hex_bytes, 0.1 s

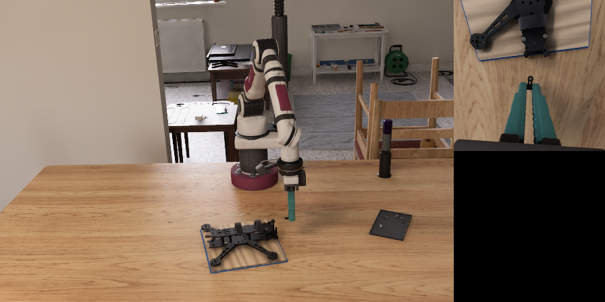R 141 747 1297, 2 100 0, 5 0 100, 8. Camera 830, -2 38 92, 100 6 0

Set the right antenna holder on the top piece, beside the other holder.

8897DE82A7FE80B82FFE9
